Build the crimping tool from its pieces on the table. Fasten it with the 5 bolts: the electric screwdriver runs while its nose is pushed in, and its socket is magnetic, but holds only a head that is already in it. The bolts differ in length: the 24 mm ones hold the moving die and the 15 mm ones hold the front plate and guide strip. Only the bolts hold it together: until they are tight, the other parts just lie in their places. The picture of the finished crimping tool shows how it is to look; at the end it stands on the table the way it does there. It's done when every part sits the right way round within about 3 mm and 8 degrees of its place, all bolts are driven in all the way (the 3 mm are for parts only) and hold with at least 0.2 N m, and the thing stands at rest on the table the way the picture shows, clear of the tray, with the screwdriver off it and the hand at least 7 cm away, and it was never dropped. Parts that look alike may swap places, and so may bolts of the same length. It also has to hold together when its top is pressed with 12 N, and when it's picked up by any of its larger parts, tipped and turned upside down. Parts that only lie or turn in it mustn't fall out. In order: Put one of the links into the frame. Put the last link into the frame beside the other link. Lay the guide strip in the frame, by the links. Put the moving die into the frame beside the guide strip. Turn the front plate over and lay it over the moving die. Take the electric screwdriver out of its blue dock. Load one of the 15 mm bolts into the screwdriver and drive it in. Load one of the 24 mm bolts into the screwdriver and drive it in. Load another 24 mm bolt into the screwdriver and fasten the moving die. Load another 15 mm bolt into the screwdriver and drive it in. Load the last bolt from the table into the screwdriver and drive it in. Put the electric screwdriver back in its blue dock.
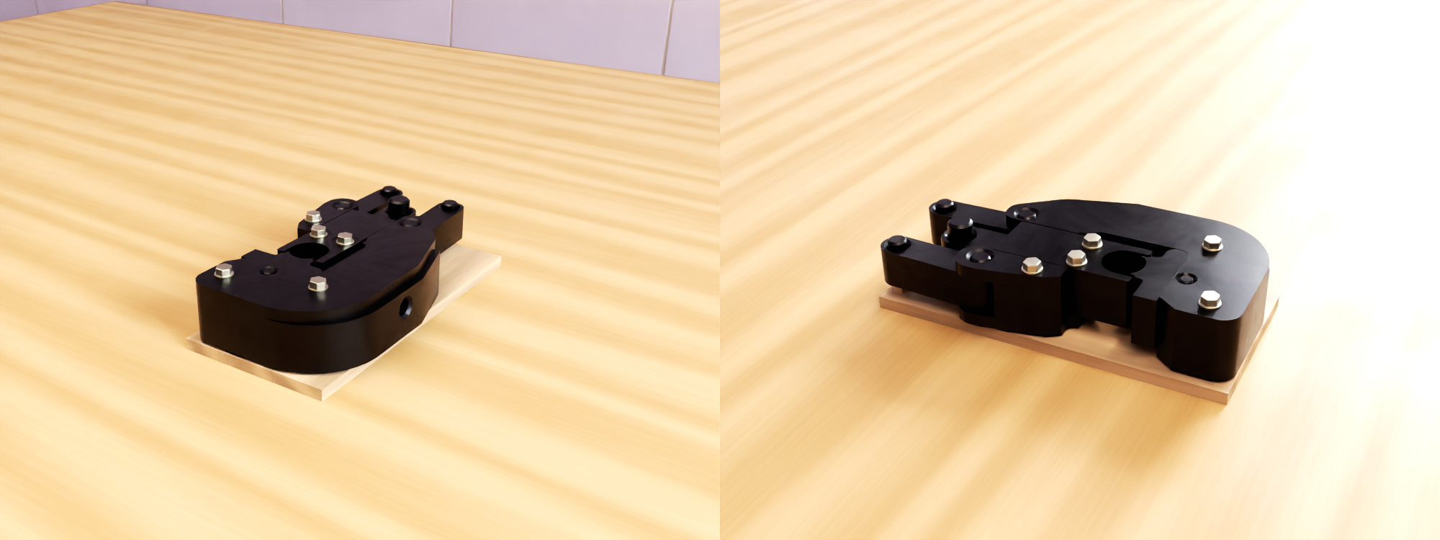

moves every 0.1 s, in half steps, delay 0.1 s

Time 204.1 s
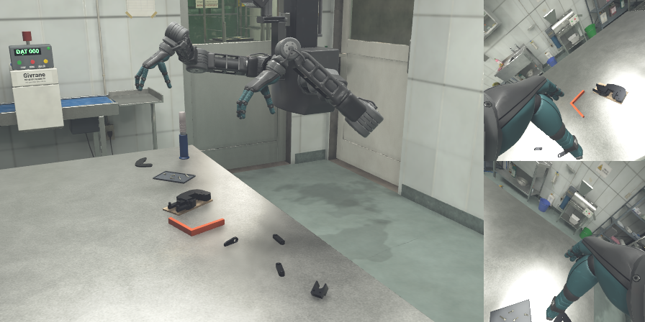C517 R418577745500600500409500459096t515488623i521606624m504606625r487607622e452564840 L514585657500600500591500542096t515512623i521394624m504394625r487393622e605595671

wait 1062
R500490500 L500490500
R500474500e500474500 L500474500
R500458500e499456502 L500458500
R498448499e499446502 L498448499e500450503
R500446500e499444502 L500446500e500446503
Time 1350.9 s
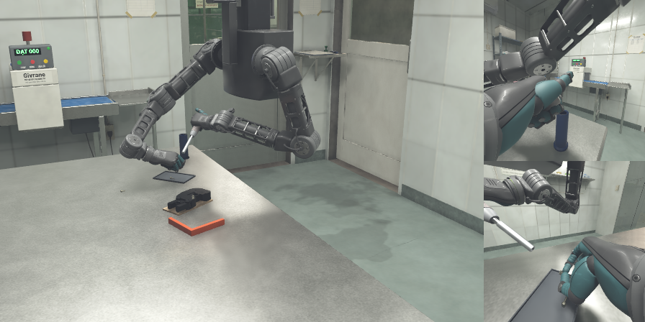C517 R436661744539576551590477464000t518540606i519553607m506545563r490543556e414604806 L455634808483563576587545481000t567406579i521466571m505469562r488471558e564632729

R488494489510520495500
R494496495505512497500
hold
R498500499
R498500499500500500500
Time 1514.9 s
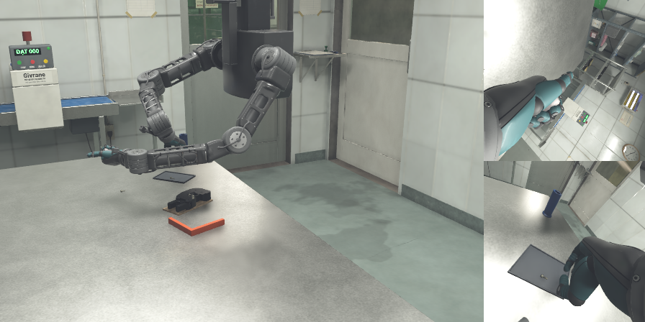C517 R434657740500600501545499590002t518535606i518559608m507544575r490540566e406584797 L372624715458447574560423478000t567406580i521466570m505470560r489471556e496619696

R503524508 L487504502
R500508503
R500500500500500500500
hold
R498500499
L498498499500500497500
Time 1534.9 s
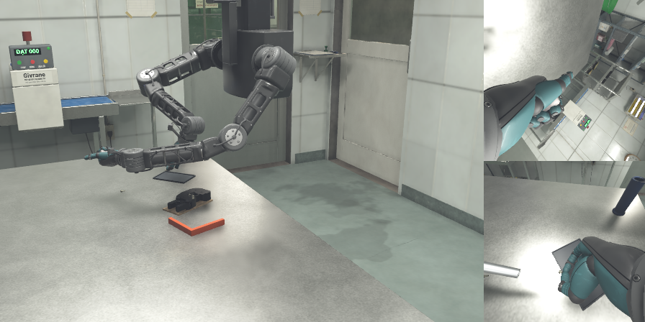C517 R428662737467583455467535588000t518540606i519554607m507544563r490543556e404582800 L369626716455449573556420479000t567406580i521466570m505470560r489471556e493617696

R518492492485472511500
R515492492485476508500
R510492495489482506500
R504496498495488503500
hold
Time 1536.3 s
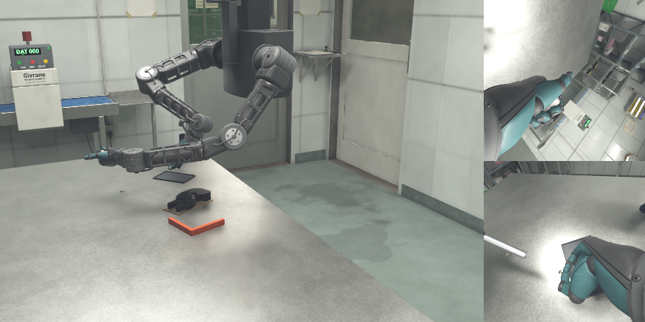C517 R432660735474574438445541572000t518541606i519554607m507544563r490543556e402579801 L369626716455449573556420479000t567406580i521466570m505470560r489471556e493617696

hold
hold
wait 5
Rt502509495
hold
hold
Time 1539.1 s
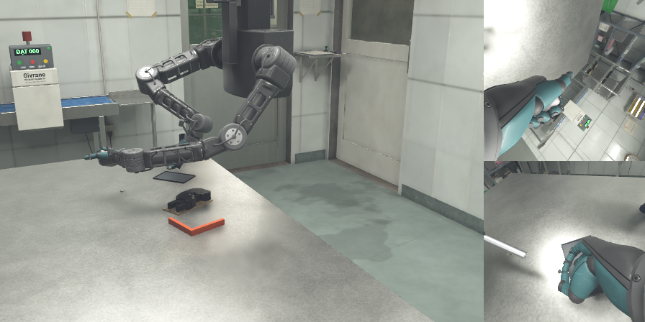C517 R432660735474574438445541572000t518541606i521554608m507544563r490543556e402579801 L369626716455449573556420479000t567406580i521466570m505470560r489471556e493617696

hold
hold
hold
Rt502509495
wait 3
Ri500489492
hold
hold
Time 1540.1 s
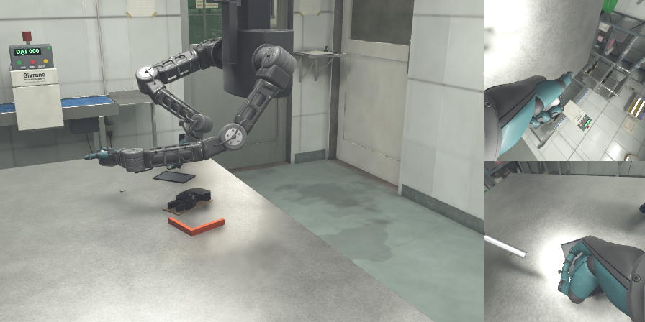C517 R432660735474574438445541572000t518541606i520554608m507544563r490543556e402579801 L369626716455449573556420479000t567406580i521466570m505470560r489471556e493617696

Ri501490493
hold
hold
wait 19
Rt503509496
hold
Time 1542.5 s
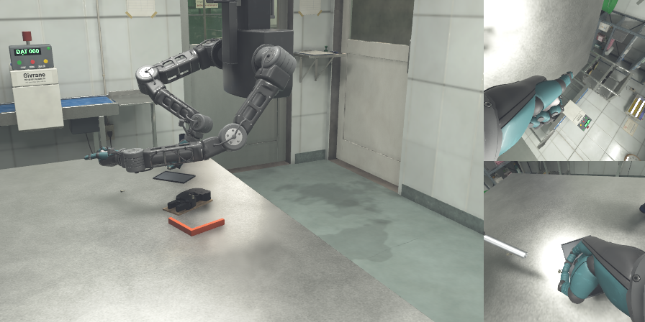C517 R432660735474574438445541572000t518541606i520554608m507544563r490543556e402579801 L369626716455449573556420479000t567406580i521466570m505470560r489471556e493617696

Ri501489492
hold
hold
Ri501489492
hold
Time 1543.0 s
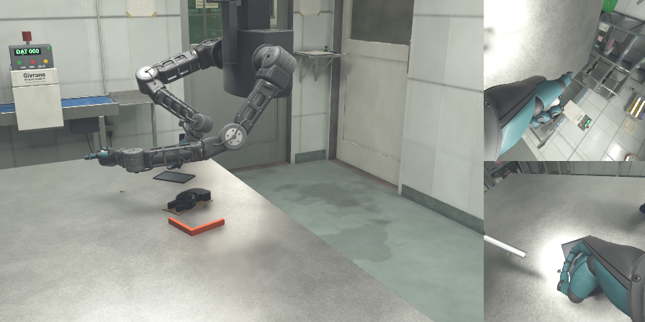C517 R432660735474574438445541572000t519541606i521554608m507544563r490543556e402579801 L369626716455449573556420479000t567406580i521466570m505470560r489471556e493617696

hold
hold
Rt501509496
Rt500509495
Ri502490493
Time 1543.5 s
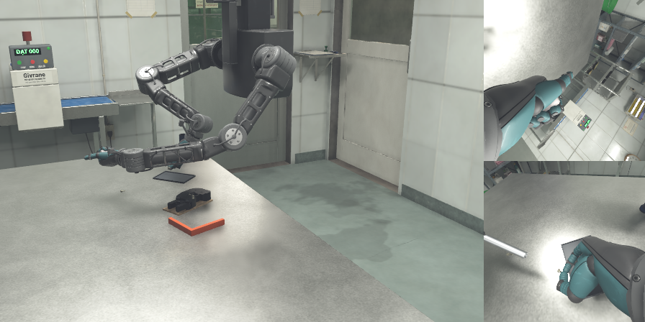C517 R432660735474574438445541572000t520541606i519554608m507544563r490543556e402579801 L369626716455449573556420479000t567406580i521466570m505470560r489471556e493617696

hold
hold
Ri501489492
hold
hold
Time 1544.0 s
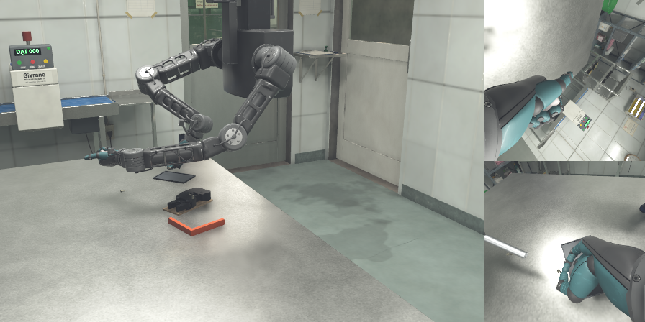C517 R432660735474574438445541572000t520541606i520554608m507544563r490543556e402579801 L369626716455449573556420479000t567406580i521466570m505470560r489471556e493617696

hold
hold
hold
hold
hold
hold
Rt500509495
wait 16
Rt499509495
hold
hold
hold
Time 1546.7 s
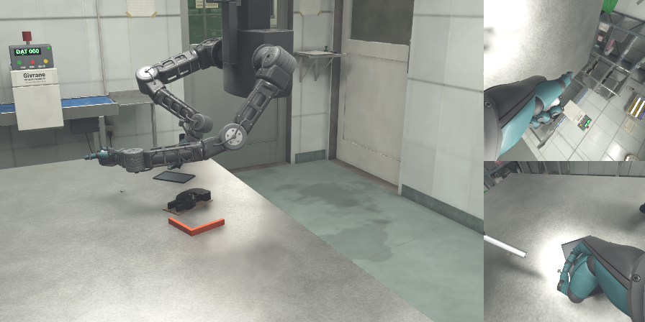C517 R432660735474574438445541572000t519541606i520554608m507544563r490543556e402579801 L369626716455449573556420479000t567406580i521466570m505470560r489471556e493617696

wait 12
L506498505503504503500
L515498510508506507500
L519498514512508508500
L524498515513510509500
L524498515512512511500
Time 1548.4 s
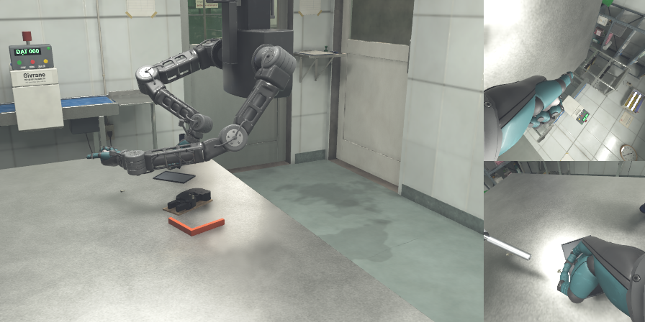C517 R432660735474574438445541572000t519541606i520554608m507544563r490543556e403579801 L373625718461442572559424471000t567406580i521466570m505470560r489471556e494618699

Rt499509495 L522500517512512511500
L521500516512510511500
L522500514512510511500
L525498514512510511500
L524496513512510511500
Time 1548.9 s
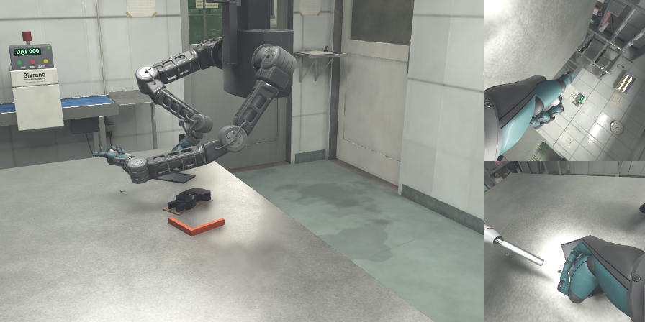C517 R432660735474574438445541572000t519541606i520554608m507544563r490543556e402579801 L379625722474431568562434458000t567406580i521466570m505470560r489471556e493619702

L519496514511510509500
L514498512509510508500
L508498507
L503498503502502501500
R501500498
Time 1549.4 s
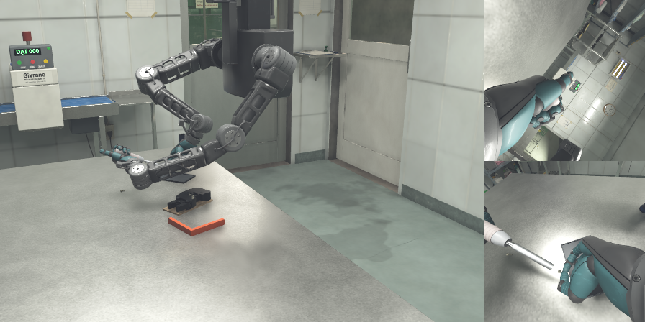C517 R432660735473574438445541572000t519541606i520554608m507544563r490543556e403579801 L384624725485424563563444447000t567406580i521466570m505470560r489471556e492619704

hold
hold
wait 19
Rt499509495
hold
hold
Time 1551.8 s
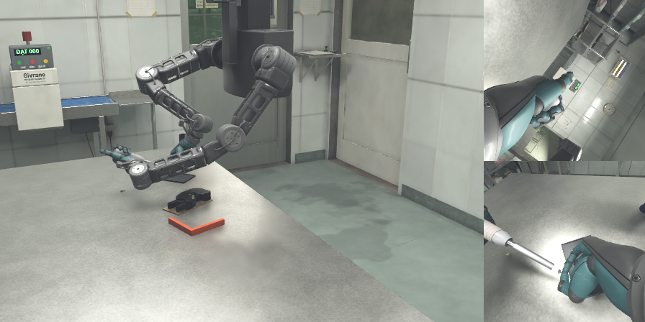C517 R432660735474574438445541572000t518541606i520554608m507544563r490543556e403579801 L384624725485424563563444447000t567406580i521466570m505470560r489471556e492619704

hold
hold
hold
hold
hold
hold
hold
hold
hold
hold
hold
hold
hold
hold
hold
hold
hold
hold
hold
hold
hold
hold
hold
hold
hold
hold
hold
hold
hold
hold
hold
Rt500509495
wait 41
R494498498
R490498496
R487496497
R489494498
hold
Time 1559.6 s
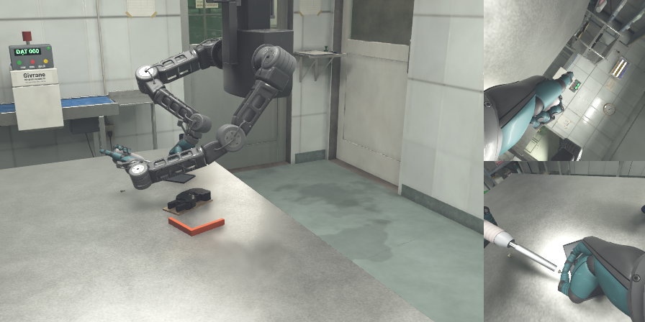C517 R430660734473574438445541572000t518541606i520554608m507544563r490543556e402579802 L384624725485424563563444447000t567406580i521466570m505470560r489471556e492619704

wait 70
Rt501509495
hold
hold
hold
hold
hold
hold
hold
hold
hold
hold
hold
hold
hold
hold
hold
hold
hold
hold
hold
hold
hold
hold
hold
hold
hold
hold
hold
hold
R497502500
hold
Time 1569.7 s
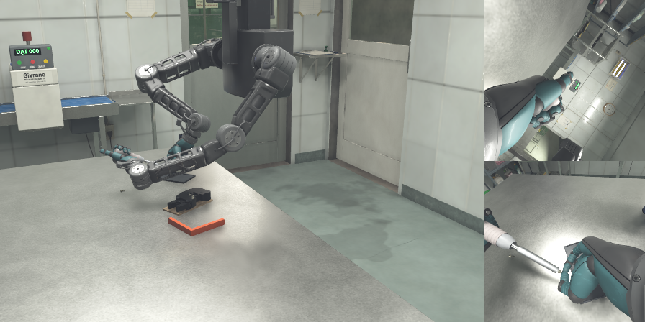C517 R429659734474574438445541572000t518541606i520554608m507544563r490543556e402578802 L384624725485424563563444447000t567406580i521466570m505470560r489471556e492619704

R500500500
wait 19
R497500500
R493496499
R491496498
R493496496
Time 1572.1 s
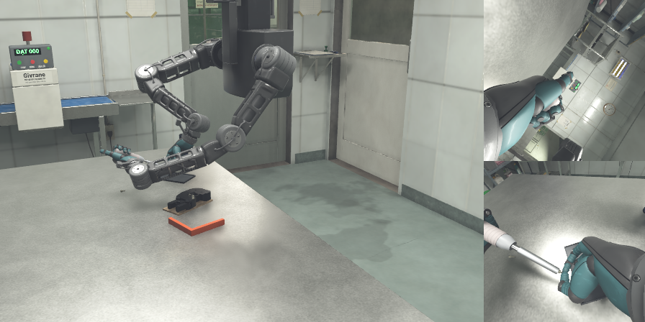C517 R429659734474574438445541572000t518541606i520554608m507544563r490543556e401578803 L384624725485424563563444447000t567406580i521466570m505470560r489471556e492619704

R495496496
hold
hold
hold
hold
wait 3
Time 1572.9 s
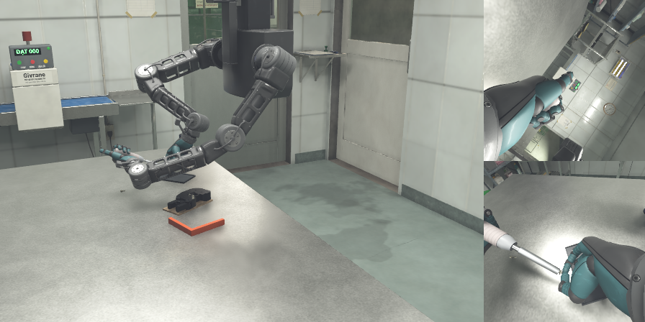C517 R428659734474574438445541572000t517540606i520554608m507544563r490543556e401578803 L384624725485424563564444447000t567406580i521466570m505470560r489471556e491619704

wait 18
Rt503510495
hold
Rt503510494
hold
hold
hold
Ri502490493
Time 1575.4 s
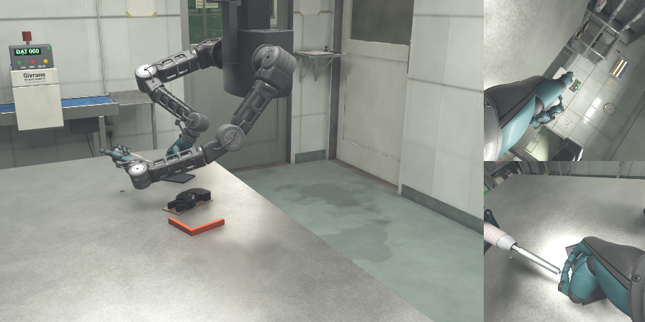C517 R428659734474574438445541572000t518540606i520554608m507544563r490543556e401577803 L384624725485424563564444447000t567406580i521466570m505470560r489471556e491619704

hold
hold
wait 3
Rt501510494
hold
hold
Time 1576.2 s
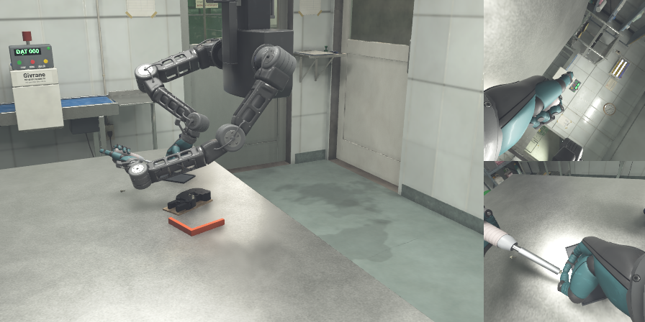C517 R428659734474574438445541572000t518540606i519554608m507544563r490543556e401577803 L384624725485424563564444447000t567406580i521466570m505470560r489471556e491619704

hold
hold
hold
hold
hold
hold
hold
hold
hold
hold
hold
hold
hold
hold
hold
hold
hold
hold
hold
hold
hold
hold
hold
hold
hold
hold
hold
hold
hold
Rt501510494
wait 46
Rt500510493
hold
hold
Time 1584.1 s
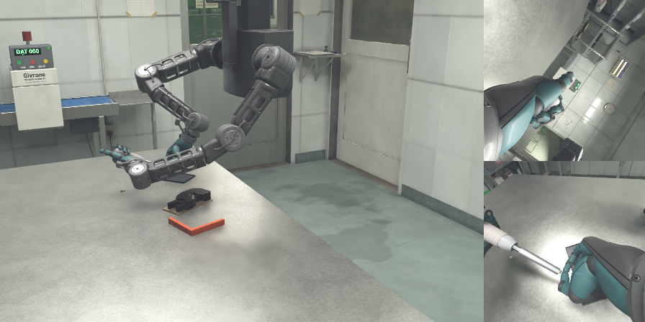C517 R428659734474574438445541572000t518540606i519554608m507544563r490543556e401577803 L384624725485424563563444447000t567406580i521466570m505470560r489471556e491619704

Rt501510494
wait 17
Rt502510494
Ri502490494
hold
hold
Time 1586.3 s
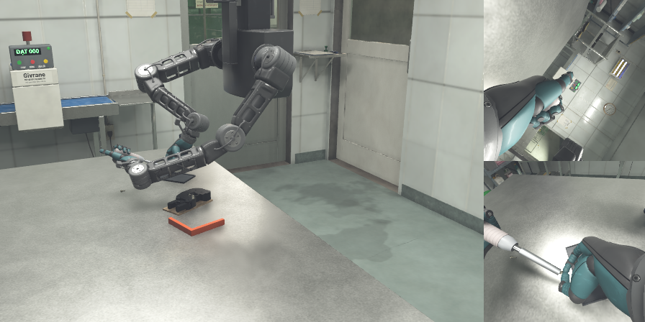C517 R428659734474574438445541572000t517540606i519554608m507544563r490543556e401577803 L384624725485424563563444447000t567406580i521466570m505470560r489471556e491619704

hold
hold
L498498499
hold
hold
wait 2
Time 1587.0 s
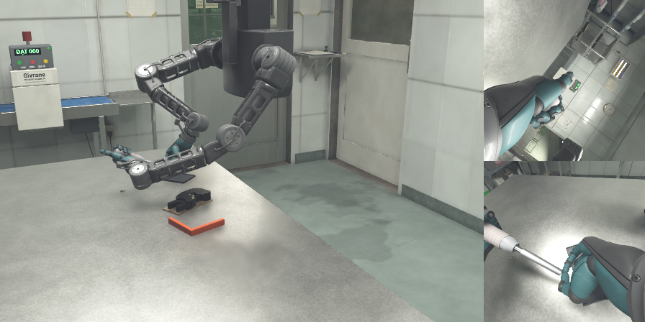C517 R428658734473574438445541572000t518540606i520554608m507544563r490543556e401577803 L384624725485424563563444447000t567406580i521466570m505470560r489471556e492619704

hold
hold
hold
hold
hold
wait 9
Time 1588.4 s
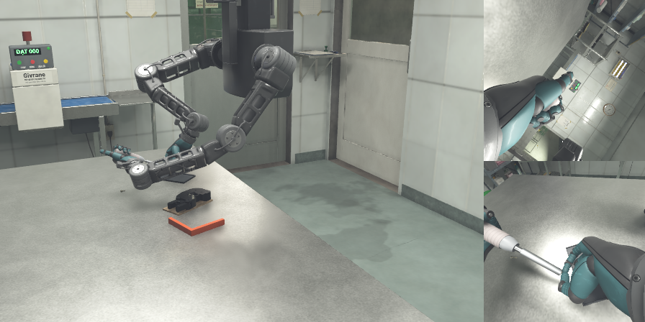C517 R428658734474574438445541572000t518540606i520554608m507544563r490543556e401577803 L384624725484424563563444447000t567406580i521466570m505470560r489471556e492619704

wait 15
Rt502511494
hold
Rt502511493
hold
hold
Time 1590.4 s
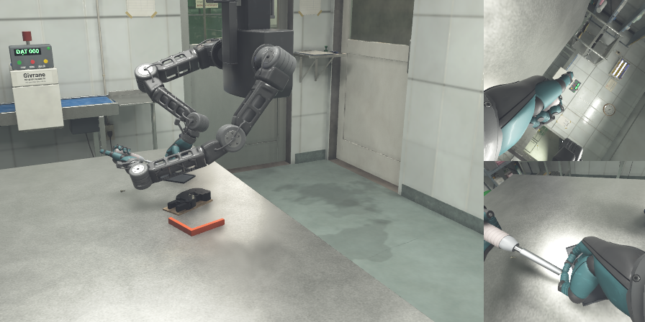C517 R428658734474574438445541572000t518540607i520554608m507544563r490543556e401577803 L384624725484424563563444447000t567406580i521466570m505470560r489471556e492619704

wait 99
Ri501491494
hold
hold
Rt502511493
hold
hold
hold
hold
hold
hold
hold
hold
hold
hold
hold
hold
hold
hold
hold
hold
hold
hold
hold
hold
hold
hold
hold
hold
hold
hold
hold
hold
hold
hold
hold
hold
Rt502511492
hold
hold
hold
hold
hold
hold
hold
hold
hold
hold
hold
hold
Rt501506496i500495497
Rt500499500i500499500
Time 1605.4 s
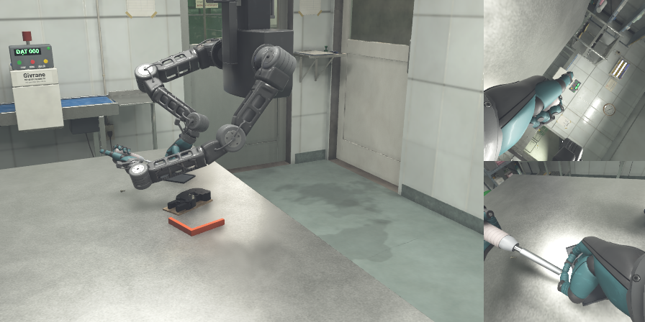C517 R428658734474574438445541572000t519540606i520554608m507544563r490543556e401577803 L384624725485424563563444447000t567406580i521466570m505470560r489471556e492619704

Rt500498500i500502500
Rt500496500i500505500
Rt500496500i500505500
Ri499503500m500499505r500498504
Rt499498500m500500506r500497506
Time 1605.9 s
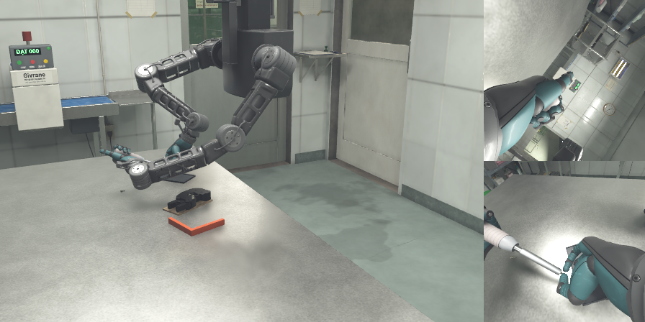C517 R428658734474574438445541572000t519536607i520558608m507544563r490543556e401577803 L384624725485424563563444447000t567406580i521466570m505470560r489471556e492619704

Ri499501500m499500507r500498508
Rt499498500i499502500m499500506
Rm500499505r500500504
Rm500500502 L497498500
Rt500499500m500500502 L494496500
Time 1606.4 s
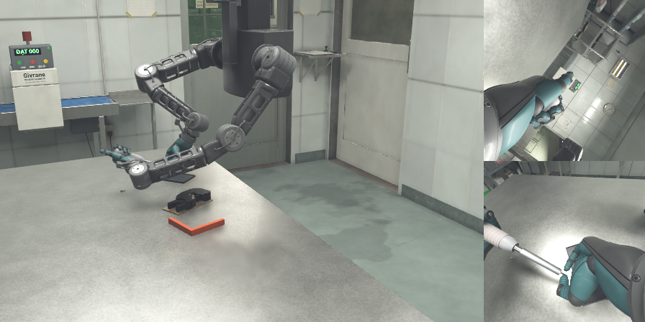C517 R428658734474574438445541572003t518534606i518561608m506543573r490540565e401577803 L384624725485424563563444447000t567406580i521466570m505470560r489471556e492619704

hold
hold
hold
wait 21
L490494496
L477486490e475480486
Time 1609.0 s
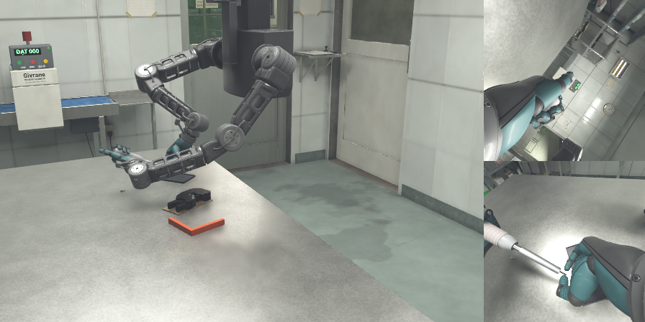C517 R428658734474574438445541572003t518533606i518561608m506543574r490540566e401577803 L384624725485424563563444447000t567406580i521466570m505470560r489471556e491619704

L488478471499496504500
L515478452501490511500e528512474
L549480444501486517500
R503502500 L568480443501484520500
L576478444500482521500
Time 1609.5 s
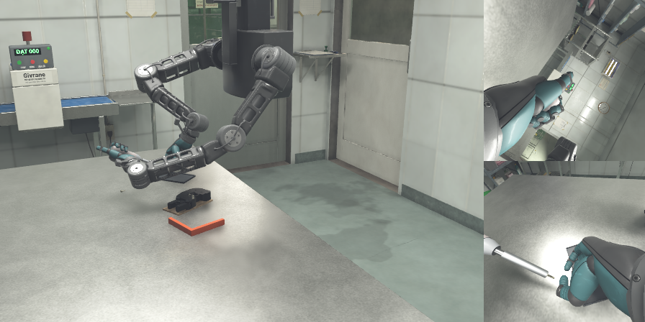C517 R428658734474574438445541572003t518533606i518561608m506543574r490540566e401578803 L386619716487422562571450451000t567406580i521466570m505470560r489471556e494619699

L577478445499482523500
L579480449496484523500
L582482455494484522500
L583478456494484522500
L585476457494486522500
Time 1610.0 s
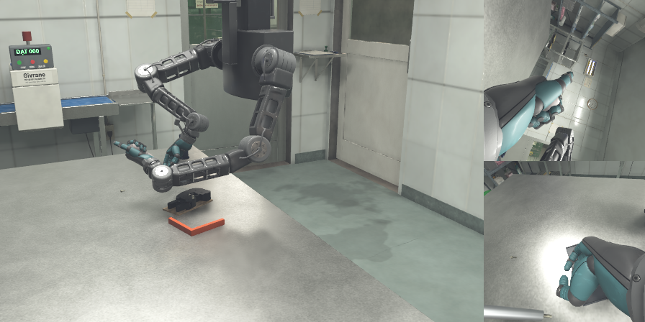C517 R428659734474574438445541572003t518533606i518561608m506543574r490540566e401578803 L408613701493422562587465465000t567406580i521466570m505470560r489471556e515629698

L585474457493488520500
L585474457490488521500
L585474460489488522500
L587474464487488521500
L590474467486488519500
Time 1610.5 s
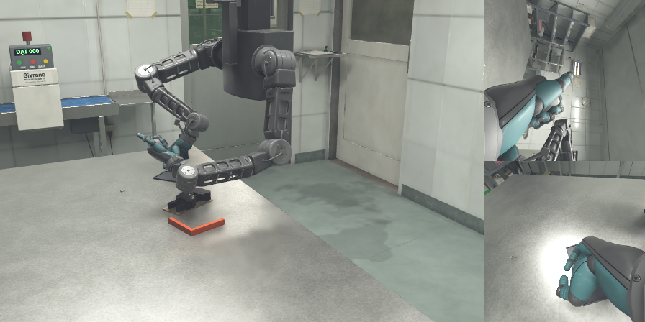C517 R428659734474574438445541572003t518533606i518561608m506543574r490540566e401578803 L431607690500427568596481480000t567406580i521466570m505470560r489471556e533632699

L591472468486490522500
L592470471484492521500
L589470474483494520500
L585482481483494520500
L579498489484496518500
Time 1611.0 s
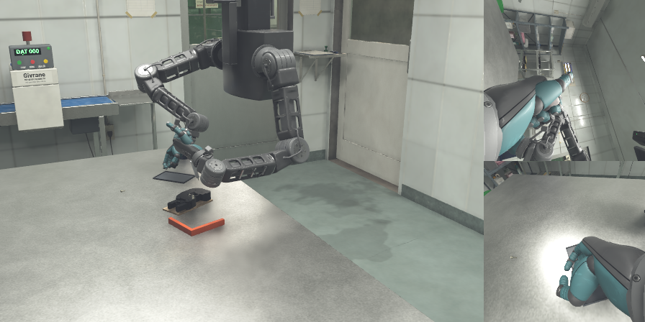C517 R428659734474574438445541572003t518533606i518561608m506543574r490540566e401578803 L456600682505438579600497491000t567406580i521466570m505470560r489471556e549631699

L553514494489498512500
L522528493496500507500
L504524495
hold
hold
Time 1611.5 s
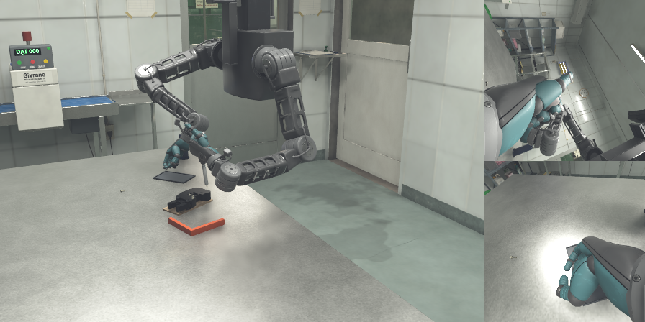C517 R428659734473574438445541572003t518533606i518561608m506543574r490540566e401578803 L469604680509445583600506493000t567406580i521466570m505470560r489471556e554631700

hold
hold
hold
hold
hold
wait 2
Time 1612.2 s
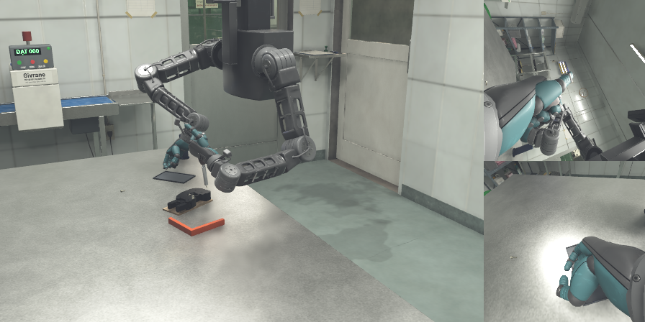C517 R428659734474574438445541572003t518533606i518561608m506543574r490540566e401578803 L469604680509445583600506493000t567406580i521466570m505470560r489471556e554631700

hold
hold
hold
hold
hold
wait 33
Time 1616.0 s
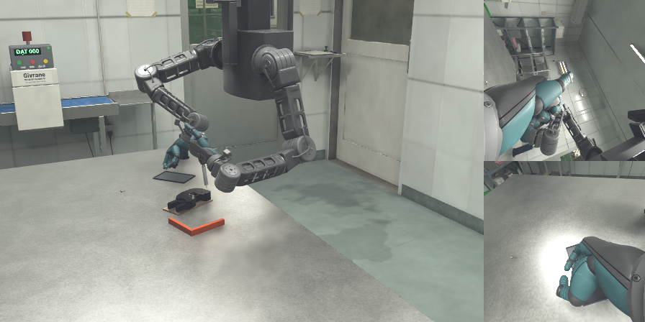C517 R428659734474574438445541572003t518533606i518561608m506543574r490540566e401578803 L469604680509445583600506493000t567406580i521466570m505470560r489471556e554631700

hold
hold
hold
hold
hold
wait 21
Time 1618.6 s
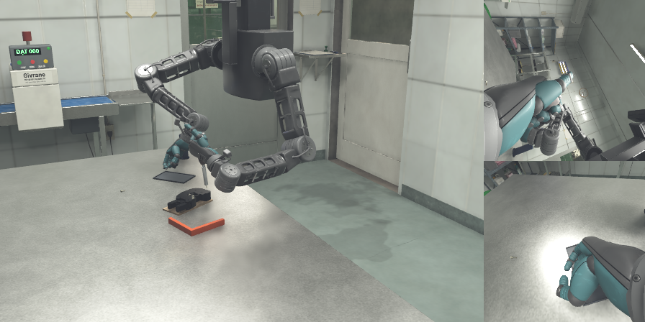C517 R428659734474574438445541572003t518533606i518561608m506543574r490540566e401578803 L469604680509445583600506493000t567406580i521466570m505470560r489471556e554631700

hold
hold
hold
hold
hold
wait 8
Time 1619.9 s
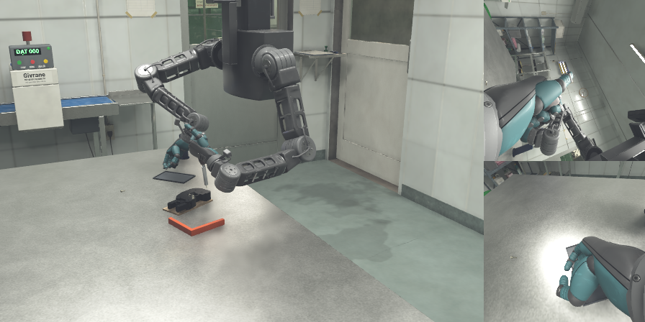C517 R428659734474574438445541572003t518533606i518561608m506543574r490540566e401578803 L469604680509445583600506493000t567406580i521466570m505470560r489471556e554631700

hold
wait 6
L500502497497500500500
L498506496
L498510496497500500500
L500510500
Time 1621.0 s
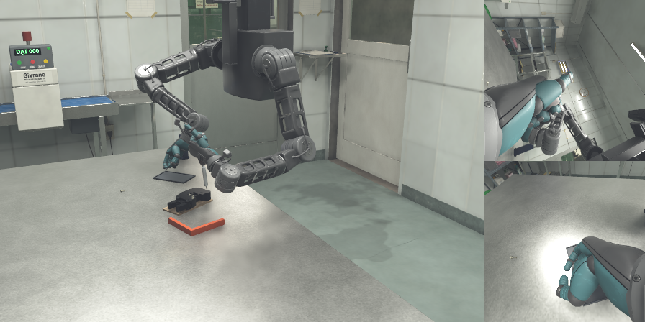C517 R428659734474574438445541572003t518533606i518561608m506543574r490540566e401578803 L468605680509446584600506493000t567406580i521466570m505470560r489471556e553631700

L502508501
L502506501
L501504498
L500504497
L498502499
